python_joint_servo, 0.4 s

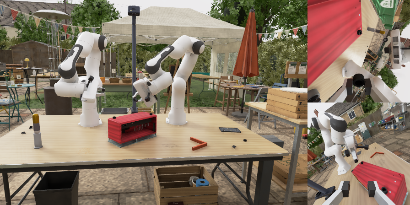R joints -44 -16 31 156 82 102 -118, 410 -220 1082, 0 100 -5, 89 -3 -46, 32. L joints 102 -22 -56 151 91 22 -27, 368 -8 1028, 0 -85 -53, 26 -51 82, 20. Camera 1767 -82 1281, -97 14 -19, 13 99 2
right.servo_j([-0.762, -0.275, 0.541, 2.730, 1.433, 1.780, -2.055])
right.gripper.move(0.032)
left.servo_j([1.774, -0.390, -0.975, 2.631, 1.586, 0.389, -0.468])
left.gripper.move(0.020)

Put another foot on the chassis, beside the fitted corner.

right.servo_j([-0.876, -0.214, 0.451, 2.582, 1.181, 1.777, -1.885])
left.servo_j([1.240, -0.323, -0.370, 2.748, 0.758, 0.352, 0.289])
left.gripper.move(0.017)
